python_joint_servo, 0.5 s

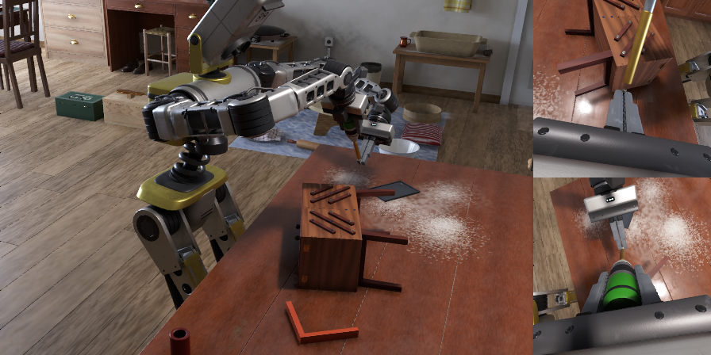R joints 106 14 -86 93 -68 61 -11, 400 127 324, 0 58 -81, 100 0 0, 37. L joints 71 76 -77 104 -49 66 -74, 401 231 193, 0 -76 -65, -100 0 0, 2. Torso joints 383. Base. Camera 987 -1352 885, -45 79 -41, 86 50 2
right.servo_j([1.842, 0.238, -1.508, 1.617, -1.185, 1.071, -0.188])
right.gripper.move(0.037)
left.servo_j([1.245, 1.324, -1.345, 1.819, -0.857, 1.157, -1.291])
left.gripper.move(0.002)
torso.move(0.383)
base.move(0.000, 0.000, 0.000)

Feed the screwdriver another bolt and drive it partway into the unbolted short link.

right.servo_j([1.832, 0.218, -1.518, 1.606, -1.199, 1.055, -0.184])
right.gripper.move(0.000)
left.gripper.move(0.000)
